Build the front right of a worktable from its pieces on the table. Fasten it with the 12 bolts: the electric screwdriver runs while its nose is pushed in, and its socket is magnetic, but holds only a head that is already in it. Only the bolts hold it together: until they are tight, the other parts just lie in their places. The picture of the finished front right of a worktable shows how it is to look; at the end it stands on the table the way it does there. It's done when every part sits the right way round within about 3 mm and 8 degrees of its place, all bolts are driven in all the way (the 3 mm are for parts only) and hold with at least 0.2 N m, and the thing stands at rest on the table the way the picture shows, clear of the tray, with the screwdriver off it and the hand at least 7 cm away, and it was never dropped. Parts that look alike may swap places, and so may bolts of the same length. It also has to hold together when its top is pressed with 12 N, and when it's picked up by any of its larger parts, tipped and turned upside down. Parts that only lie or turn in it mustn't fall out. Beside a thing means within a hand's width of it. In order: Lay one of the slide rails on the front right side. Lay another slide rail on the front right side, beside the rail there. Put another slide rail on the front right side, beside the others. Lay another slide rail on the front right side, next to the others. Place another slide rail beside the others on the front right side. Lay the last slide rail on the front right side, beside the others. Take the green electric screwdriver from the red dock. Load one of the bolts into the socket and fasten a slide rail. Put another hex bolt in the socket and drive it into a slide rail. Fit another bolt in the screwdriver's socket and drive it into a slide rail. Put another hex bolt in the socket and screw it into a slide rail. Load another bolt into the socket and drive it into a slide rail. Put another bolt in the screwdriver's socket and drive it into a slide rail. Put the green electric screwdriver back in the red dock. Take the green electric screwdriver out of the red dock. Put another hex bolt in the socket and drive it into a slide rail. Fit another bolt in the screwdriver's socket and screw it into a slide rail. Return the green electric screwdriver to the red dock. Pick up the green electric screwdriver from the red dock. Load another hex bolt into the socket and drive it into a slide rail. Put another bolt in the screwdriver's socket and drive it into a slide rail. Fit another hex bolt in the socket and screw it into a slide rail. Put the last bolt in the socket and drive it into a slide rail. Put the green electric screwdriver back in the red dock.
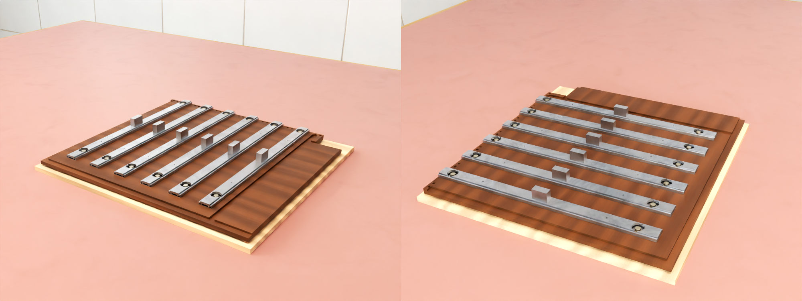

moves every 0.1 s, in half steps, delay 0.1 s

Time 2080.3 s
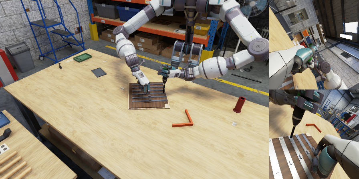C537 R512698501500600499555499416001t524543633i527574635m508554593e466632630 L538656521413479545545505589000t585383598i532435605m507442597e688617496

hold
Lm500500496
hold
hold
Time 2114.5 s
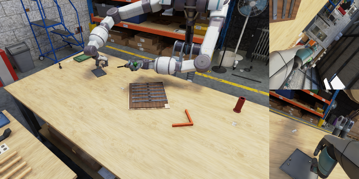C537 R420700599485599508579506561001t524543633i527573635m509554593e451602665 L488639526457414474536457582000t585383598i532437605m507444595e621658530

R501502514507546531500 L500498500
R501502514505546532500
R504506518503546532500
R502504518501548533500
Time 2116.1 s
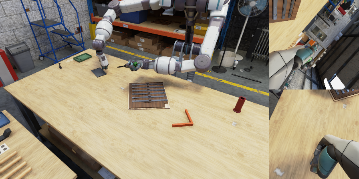C537 R417700612464571561541570442001t524543633i527573635m509554593e453590686 L488639526457414474536457582000t585383598i532437605m507444595e621657530

R495498507480548523500
R495496505478548521500
R496498501476548520500
R495498497473548518500
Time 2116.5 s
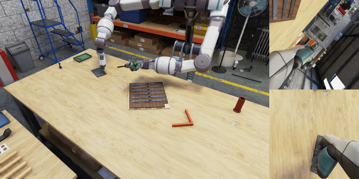C537 R417700614475574562504565424001t524543633i527573635m509554593e454586692 L488639526457414474536457582000t585383598i532437605m507444595e621657530

R495498497471548517500
R493496495469546515500
R494498493468544513500
R496498491465544510500
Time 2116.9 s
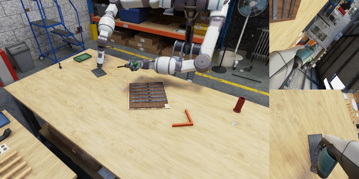C537 R416700612486584553468547418001t524543633i527573635m509554593e456580698 L488639526457414474536457582000t585383598i532437605m507444595e621657530

R496496491463542508500
R497496488460540505500
R499498486457540501500
R500500484457538499500
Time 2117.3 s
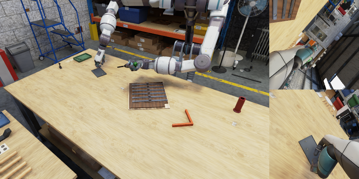C537 R415699609495595532440523423001t524543633i527573635m509554593e457574702 L488639526457414474536457582000t585383598i532437605m507444595e621657530

R502502481456536497500
R505518485460530495500
R504536489470522494500
R505546495483512496500
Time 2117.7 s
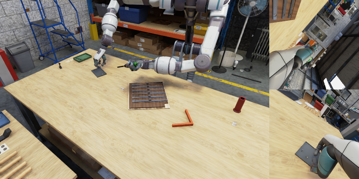C537 R416701604502600502422503437001t524543633i527573635m509554593e458572705 L488639526457414474536457582000t585383598i532437605m507444595e621657530

R505542495492504500500
R502530500
hold
hold
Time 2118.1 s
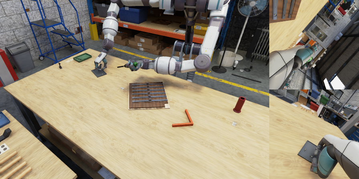C537 R417709602504600494419499442001t524543633i527573635m509554593e457576702 L488639526457414473536457582000t585383598i532437605m507444595e621657530

hold
hold
hold
hold
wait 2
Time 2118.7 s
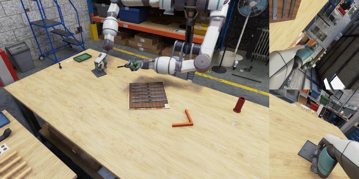C537 R417709602503600494419499442001t524543633i527573635m509554593e457577702 L488639526457414473536457582000t585383598i532437605m507444595e621657530

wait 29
R501500494500504500500
R502502483500508500500
R504504483500510500500
R502506491500512500500t500501500
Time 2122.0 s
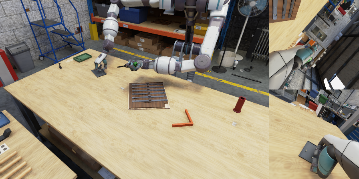C537 R417710600503600494417499445001t524543633i527573635m509554593e457578702 L488639526457414473536457582000t585383598i532437605m507444595e621657530

R500506498500510500500t500502499i500499499m500501499
R500508500t501504498i501497498m500500497
Rt501505498i501495498m500499496
R500502500t501505498m500500496
